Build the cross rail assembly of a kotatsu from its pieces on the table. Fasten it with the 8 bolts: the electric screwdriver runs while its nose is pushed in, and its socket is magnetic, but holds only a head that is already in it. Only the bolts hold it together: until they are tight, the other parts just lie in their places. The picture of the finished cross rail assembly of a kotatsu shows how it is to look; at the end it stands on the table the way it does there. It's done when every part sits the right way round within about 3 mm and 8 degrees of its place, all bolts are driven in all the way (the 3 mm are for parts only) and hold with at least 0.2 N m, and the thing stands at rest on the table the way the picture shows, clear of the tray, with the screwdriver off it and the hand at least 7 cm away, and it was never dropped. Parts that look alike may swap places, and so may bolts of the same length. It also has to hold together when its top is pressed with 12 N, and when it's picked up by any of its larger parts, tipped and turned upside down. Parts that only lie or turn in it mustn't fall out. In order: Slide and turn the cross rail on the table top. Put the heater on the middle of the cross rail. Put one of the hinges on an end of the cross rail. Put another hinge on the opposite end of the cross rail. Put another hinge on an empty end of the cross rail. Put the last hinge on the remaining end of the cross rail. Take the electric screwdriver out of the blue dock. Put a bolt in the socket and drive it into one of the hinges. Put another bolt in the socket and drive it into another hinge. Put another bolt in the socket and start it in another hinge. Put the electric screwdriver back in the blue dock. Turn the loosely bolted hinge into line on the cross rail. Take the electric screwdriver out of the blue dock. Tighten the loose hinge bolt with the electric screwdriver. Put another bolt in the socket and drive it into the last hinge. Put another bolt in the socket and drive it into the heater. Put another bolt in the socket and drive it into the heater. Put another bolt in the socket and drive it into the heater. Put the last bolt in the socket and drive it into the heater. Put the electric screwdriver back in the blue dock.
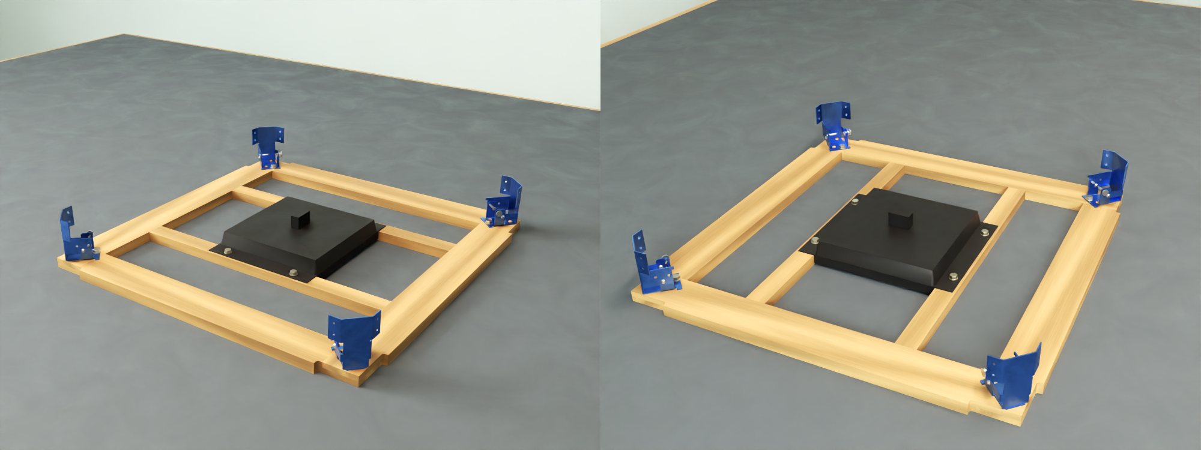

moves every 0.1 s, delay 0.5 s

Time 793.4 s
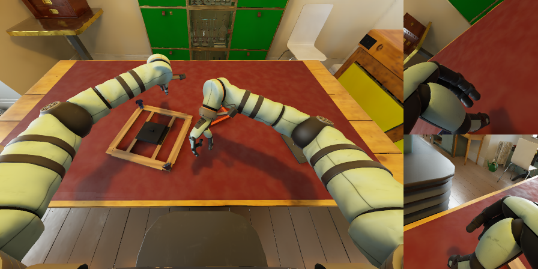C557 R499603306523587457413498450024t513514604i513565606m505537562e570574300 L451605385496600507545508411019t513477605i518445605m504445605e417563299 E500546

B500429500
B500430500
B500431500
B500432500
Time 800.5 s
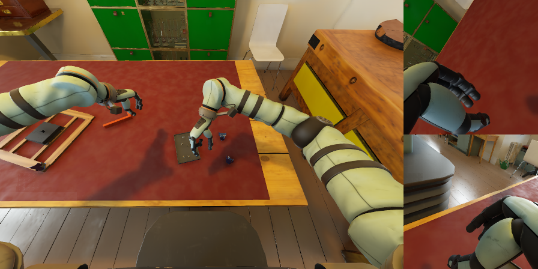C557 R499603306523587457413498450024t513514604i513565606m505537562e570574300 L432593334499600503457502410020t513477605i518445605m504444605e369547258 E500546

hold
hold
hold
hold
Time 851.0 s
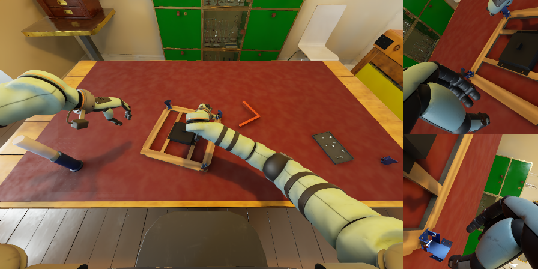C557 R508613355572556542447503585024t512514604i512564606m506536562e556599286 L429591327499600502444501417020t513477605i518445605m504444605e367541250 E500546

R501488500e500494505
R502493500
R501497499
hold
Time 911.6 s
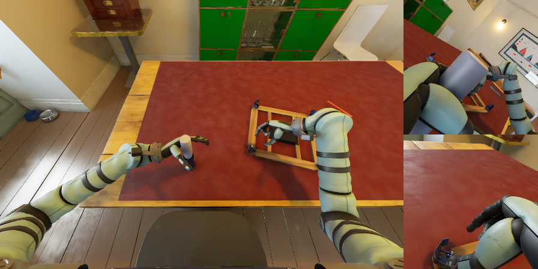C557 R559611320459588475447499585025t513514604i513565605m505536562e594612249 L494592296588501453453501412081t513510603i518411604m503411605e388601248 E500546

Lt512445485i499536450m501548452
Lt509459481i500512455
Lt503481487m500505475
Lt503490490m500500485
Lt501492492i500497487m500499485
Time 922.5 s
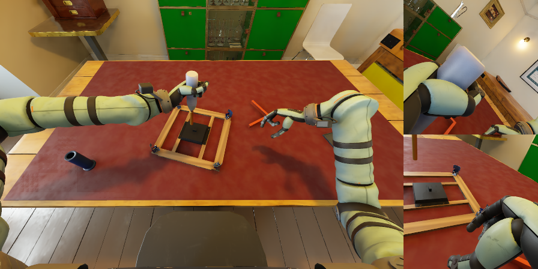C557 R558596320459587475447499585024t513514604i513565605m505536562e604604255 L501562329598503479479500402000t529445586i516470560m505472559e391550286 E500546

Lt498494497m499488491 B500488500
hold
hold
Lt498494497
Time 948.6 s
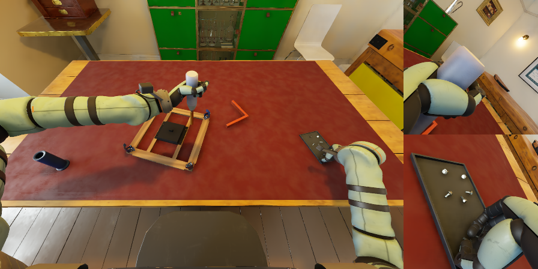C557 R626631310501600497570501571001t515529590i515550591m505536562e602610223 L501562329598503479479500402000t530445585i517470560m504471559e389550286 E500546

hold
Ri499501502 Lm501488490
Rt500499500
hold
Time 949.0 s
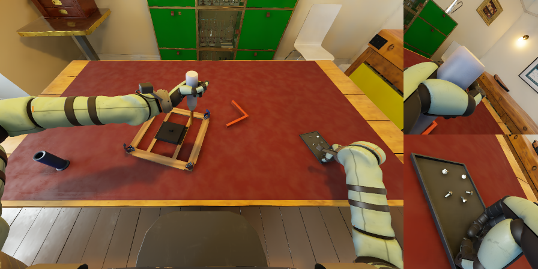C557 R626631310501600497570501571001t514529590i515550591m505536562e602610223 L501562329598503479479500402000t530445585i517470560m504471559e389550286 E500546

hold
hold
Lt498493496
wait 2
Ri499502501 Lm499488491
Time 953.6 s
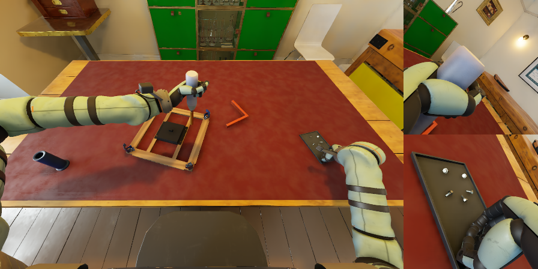C557 R626631310501600497570501571000t515534589i516545590m505536557e602610223 L501562329598503479479500402000t530445586i516470560m505472559e388550286 E500546

hold
Rt501504498 Lt499494496m500488491
R499497499
R499493500
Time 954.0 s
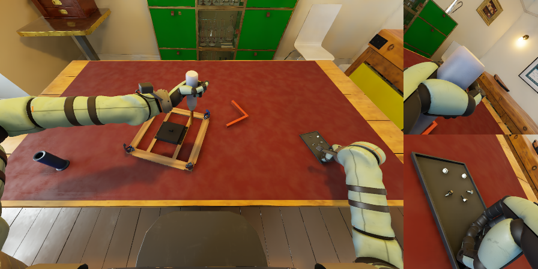C557 R626631310501600497570501571000t515534589i516545590m505536554e602610223 L501562329598503479479500402000t530445586i516471560m504472559e388550286 E500546

R500487500i500496498
R500481499
R495477499500498498500
R484476500500494493500
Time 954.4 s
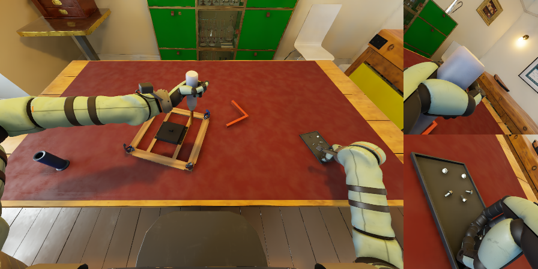C557 R626631310501600497570501571000t515534590i516545591m505537553e602610223 L501562329598503479479500402000t530445586i516471560m504472559e388550286 E500546

R473481501500490488500
R463489502500487484500
R457494502500485481500
R456496502501484480500 Lm501488490
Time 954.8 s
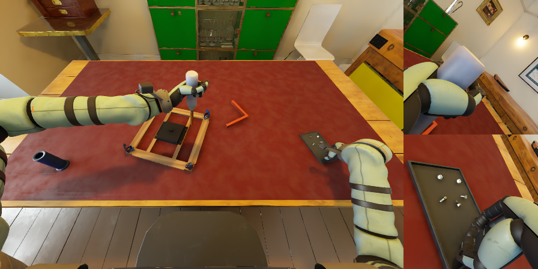C557 R626625310502600497570501571000t515534590i516545591m505537553e603609225 L501562329598503479479500402000t530445585i517471560m504472559e388550286 E500546

R456497503501484481500e502498500 Lt498494497
R456497503500483481500t500505498
R457497502500483481500
R459497502501484481500
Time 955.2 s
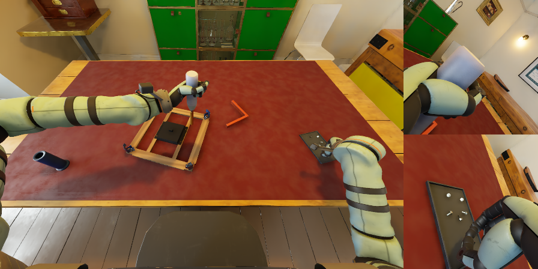C557 R613619310523597499556487582000t515534590i516545591m505537553e602610224 L501562329598503479479500402000t530445585i517471560m504472559e388550286 E500546

R459498502501484481500t500504498i501496497e503499515
R458499502500484481500 Lt498494496
R458499502500484481500 L502498497501500500500m499488491
R458498502500483481500 L505497495501500498500
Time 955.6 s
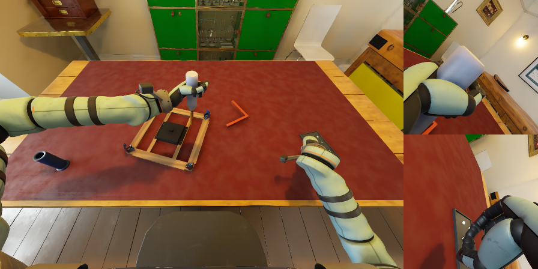C557 R593618312551586510527473592000t515534590i516544591m505537553e602610225 L501562329598503479479500402000t530445586i517471560m505472559e389550286 E500546

R459498502500483481500e498498525 L511497491502501495500
R459498502500484481500 L520496486503502492500t498494496
R460498501500484480500 L527497482504502489500
R460498501500483480500 L531497479505502486500m500488490
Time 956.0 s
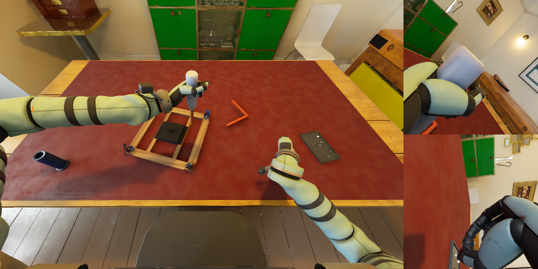C557 R575617312570567526495468595000t515534590i516544591m505537553e601611231 L502562329598502479479500402000t530445586i517471560m505472559e389549286 E500546

R461498502500483481500e493496529 L528499480504502487500
R461498502500484481500 L520506487503502492500
R461498502500484480500 L512510493502501496500
R460498502500484480500e489493531 L506510496
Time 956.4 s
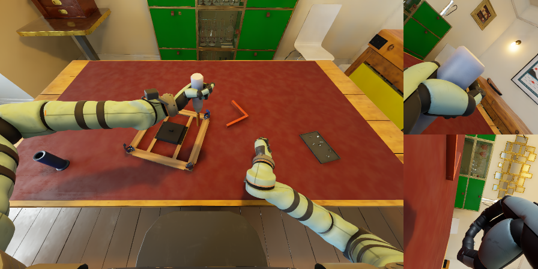C557 R557617313578544545463474589000t515534590i516544591m505537553e598611242 L508561325597493477477506403000t530445586i517471560m504471559e395558290 E500546

R462497503500484481500 L502507499500500500500
R465495503500485483500 L501503499
R473493502500488487500
R485490502500494493500
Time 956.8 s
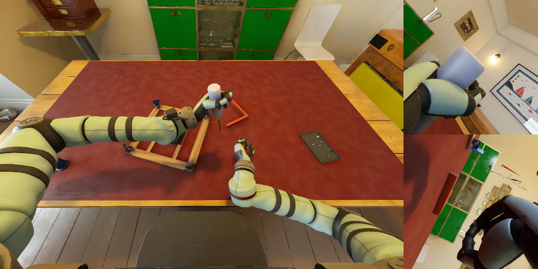C557 R539616313574520565436489576000t515534590i516544591m505537553e594610253 L519562318594480473476515404000t530445586i517471560m504471559e403572291 E500546

R494490500500498497500
R498494499
Li501493483
hold
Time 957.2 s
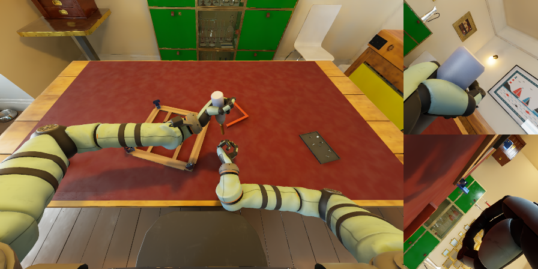C557 R523615315560500580420508560000t515534590i516544591m505537553e589607264 L520566318594478473476516404000t530445586i517471560m504471559e405574291 E500546

Lm501488490
hold
hold
hold
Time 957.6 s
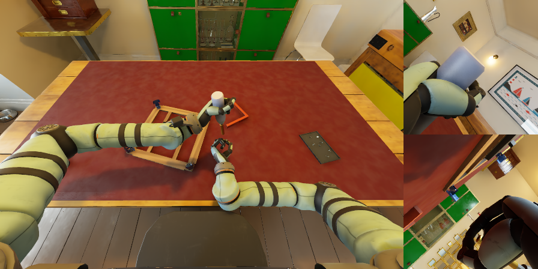C557 R521612315557497582418512557000t515534590i516544591m505537553e588607266 L520566318594479473476516404000t530445586i516471560m504471559e405574291 E500546

Lm500488490
hold
hold
hold
hold
hold
hold
Li502493484m499488490
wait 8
Lm501488490
hold
hold
hold
hold
hold
Ri501496498
hold
hold
Rt501504498 Lm499488489
hold
hold
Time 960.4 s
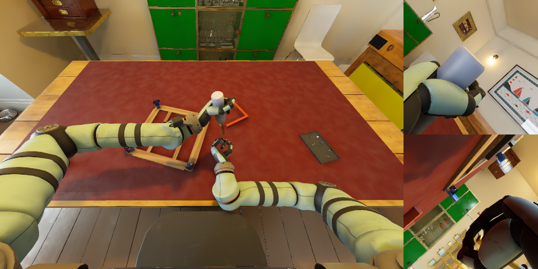C557 R521612315557497582418512557000t515534590i516544591m505537553e588607266 L520566318594479473476516404000t530445586i517470560m505471559e405574291 E500546

hold
hold
hold
Li501493484
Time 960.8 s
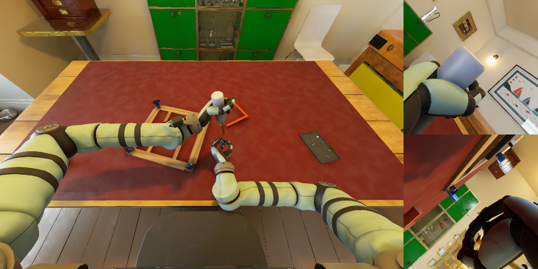C557 R521612315557497582418512557000t515534590i517544591m505537553e588607266 L520566318594479473476516404000t530445586i517470560m505472559e405574291 E500546

hold
hold
Lt498494497m501488490
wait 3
L500497499500497500500
L500497500499494499500t498494496
L500498502498490499500
L500498503497485499500
L501498504497483499500t498494496
L501498504497483499500
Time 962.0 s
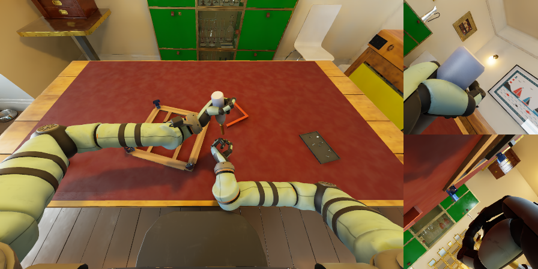C557 R521612315557497582418512557000t515534590i517544591m505537553e588607266 L520566318594479474477516404000t530446586i516470560m505472559e405574291 E500546

L501498503497485499500m499488490
L501498502498489499500t498494496i502493484
L500498501499494499500
hold
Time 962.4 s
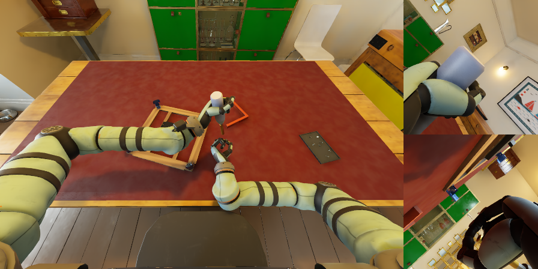C557 R521612315557497582418512557000t515534590i517544591m505537553e588607266 L520566321597476495498512401000t530445586i516470560m505471559e407577291 E500546

L500497499500499500500
Lm500489489
hold
hold
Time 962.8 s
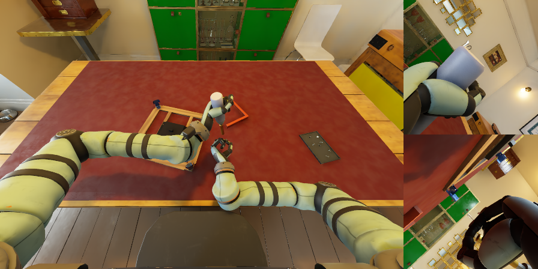C557 R521612315557497582418512557000t515534590i517544591m505537553e588607266 L520566322596474511514508401000t530445586i516470560m504471559e411581291 E500546

hold
hold
hold
hold
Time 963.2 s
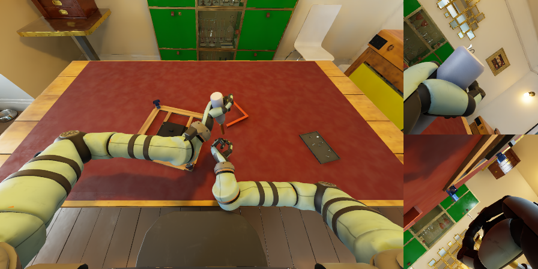C557 R521612315557497582418512557000t515534590i517544591m505537553e588607266 L520566323596474513515508402000t530445586i516470560m504471559e412581291 E500546

hold
Rt502505498
Lm501489489
hold
hold
Lm500489489
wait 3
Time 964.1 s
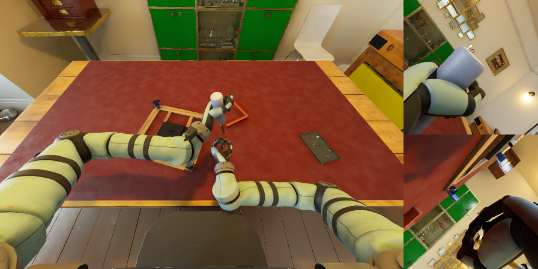C557 R521612315557497582418512557000t516534590i517544591m505537553e588607266 L520566323596474513515508402000t530445586i516470560m505471559e412581291 E500546

hold
hold
hold
hold
Lt499494496m499489489
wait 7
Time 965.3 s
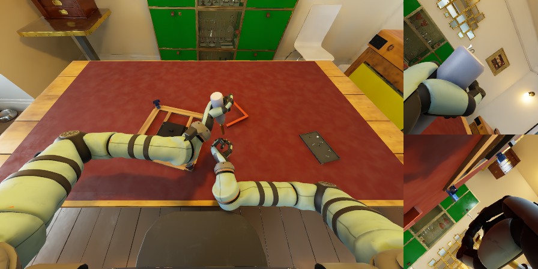C557 R521612315557497582418512557000t516534590i517544591m505537553e588607266 L520566323596474513515508402000t530445585i517470560m504471559e412581291 E500546

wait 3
Lm500489488
hold
hold
Rt500504497 Lt498493496
Lm501489489
hold
hold
Ri500496498
hold
hold
Lm499489489
hold
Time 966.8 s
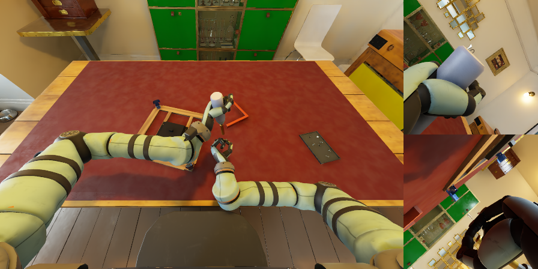C557 R521612315557497582418512557000t516534590i517544591m505537553e588607266 L520566323596474513515508402000t530445586i517470560m505471559e412581291 E500546

hold
hold
hold
hold
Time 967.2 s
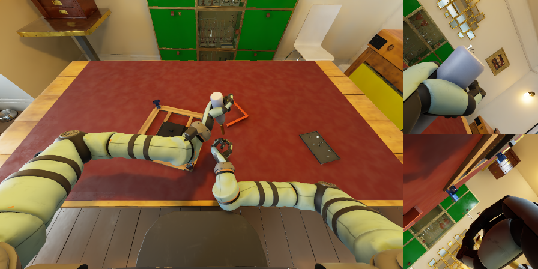C557 R521612315557497582418512557000t515534590i516544591m505537553e588607266 L520566323596474513515508402000t530445586i517470560m505471559e412581291 E500546

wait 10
Lm501488490
Lt497494496
hold
hold
R498499502
R496498507 Lm499489489
R495498511
R494498512e494496512 Lt498494496
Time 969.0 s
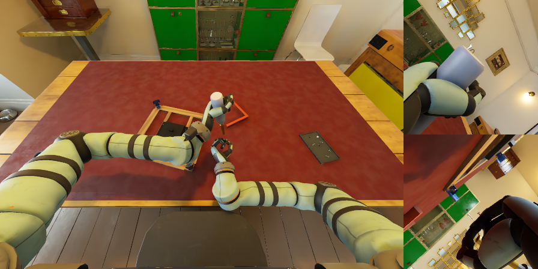C557 R521612315557497582418512557000t515534590i516544591m505537553e588607266 L520566323596474513515508402000t530445586i517470560m505471559e412581291 E500546

R494496508
R496494503
R498494499 L500498498500500501500
hold
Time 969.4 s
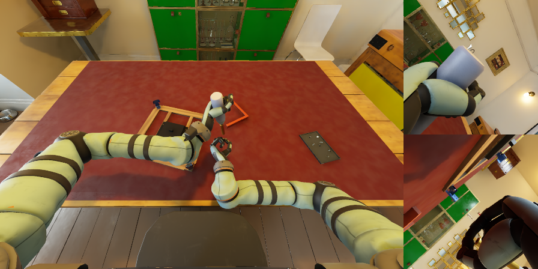C557 R520612317557497582419512557000t515534590i516544591m505537553e586607268 L520566323596474513515508402000t530445585i517470560m505471559e412581291 E500546

R500498499
Lt499494496
hold
R500498499
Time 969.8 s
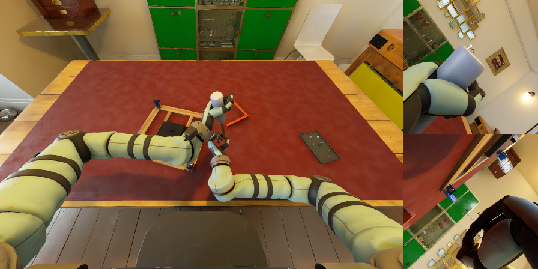C557 R517610320557497582419512557000t515534590i516544591m505537553e585606270 L520565322596474513515508402000t530445585i517470560m504471559e412581291 E500546

hold
R501498499
L500498499
R501499499 Li501492484
hold
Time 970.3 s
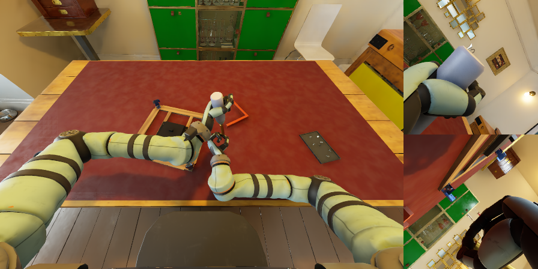C557 R517610320557498582418512557000t515534590i516544591m505537553e585606270 L520566322596474513515508402000t530445585i517470560m504471559e412581291 E500546

hold
hold
hold
Lm501489488
hold
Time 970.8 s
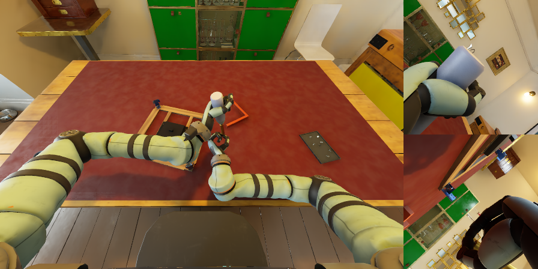C557 R518610320557497582418512557000t515534590i516544591m505537553e585606270 L520566323596474513515508402000t530445585i516470560m504471559e412581291 E500546

R499498499
Lt498493496
Lm500489489
hold
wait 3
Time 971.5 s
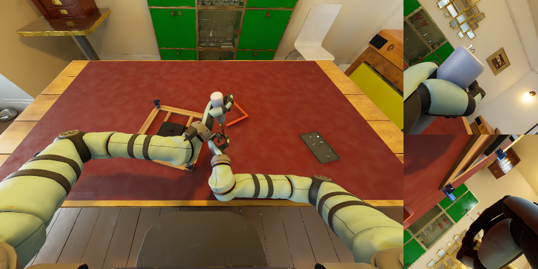C557 R518610320557498582418512557000t515534590i516544591m505537553e585606270 L520566323596474513515508402000t530445585i516470560m505471559e412581291 E500546

R500498498
Li502493484m499489489
hold
Lt498494496
hold
L500498499500500500500
R500498499
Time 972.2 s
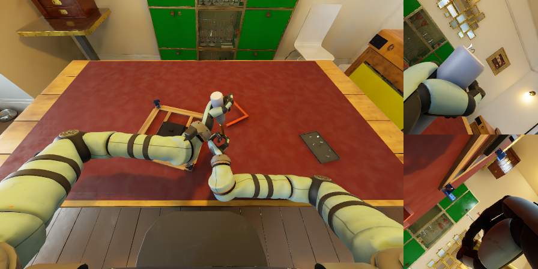C557 R518610320557497582418512557000t515534590i516544591m505537553e585606270 L520565323596474513515508402000t530445585i516470560m505471559e412580291 E500546

R500496499
R499495499
hold
R500498499 Lm500489489
R500500499
R500501499
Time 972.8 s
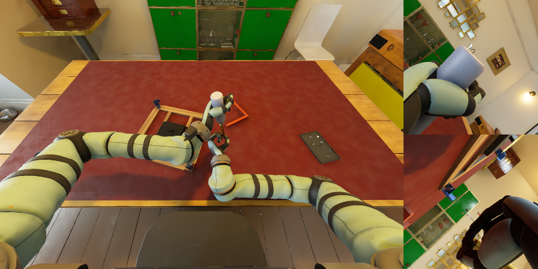C557 R518610320557498582418512557000t516534590i516544591m505537553e585606270 L520565323596474513515508402000t530445585i516470560m504471559e412580291 E500546

R501502500
R501502500
hold
hold
